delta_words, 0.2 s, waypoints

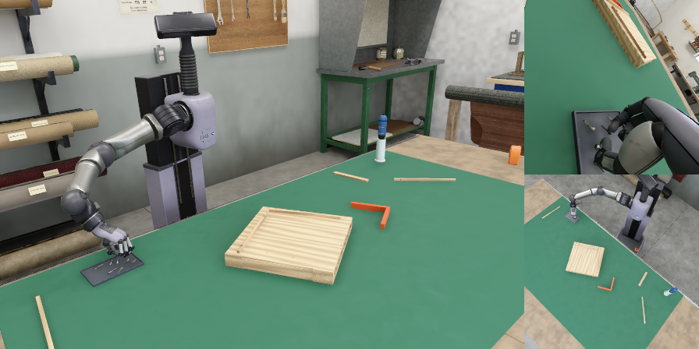R -438 635 1017, 0 100 0, 99 0 -15, 3, tips 14 28 91, 15 51 92, 5 37 62, -8 34 56. Base. Camera 654, -2 37 93, 100 4 0

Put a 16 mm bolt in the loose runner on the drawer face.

R right 1 down 1 away 4 tipaway 0 open 1t500500500i500500500m500500500r500500500 B500500500
